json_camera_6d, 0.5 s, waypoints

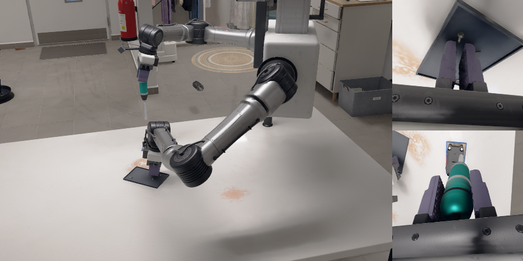R -216 -214 1793, -24 88 40, -20 -45 87, 32. L -158 153 1700, -14 87 47, -8 46 -88, 9. Base. Camera 948, -2 -89 -46
{"right": {"position": [-0.216, -0.214, 1.793], "rotation": [-0.949, -0.131, -0.286, -0.200, -0.449, 0.871], "gripper": 0.032}, "left": {"position": [-0.158, 0.153, 1.700], "rotation": [0.987, 0.158, -0.008, -0.081, 0.461, -0.884], "gripper": 0.009}, "base": [0.000, 0.000, 0.000]}

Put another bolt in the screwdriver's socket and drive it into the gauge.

{"right": {"position": [-0.216, -0.215, 1.793], "rotation": [-0.949, -0.131, -0.285, -0.200, -0.448, 0.871], "gripper": 0.000}, "left": {"position": [-0.159, 0.161, 1.706], "rotation": [0.993, 0.117, -0.036, -0.086, 0.458, -0.885], "gripper": 0.009}, "base": [0.000, 0.000, 0.000]}
